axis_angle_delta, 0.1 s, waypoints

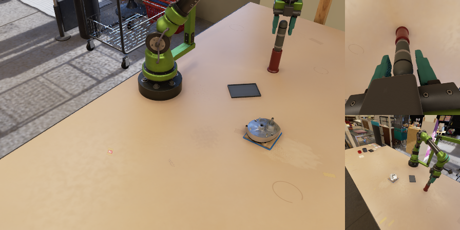R 279 392 181, 0 0 -100, -86 -50 0, 48. Camera 749 -820 841, -48 57 -66, 77 64 0

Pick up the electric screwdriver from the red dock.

position: -0.1 0.0 -1.0; rotation: -0.49 -0.73 -0.47 0.5
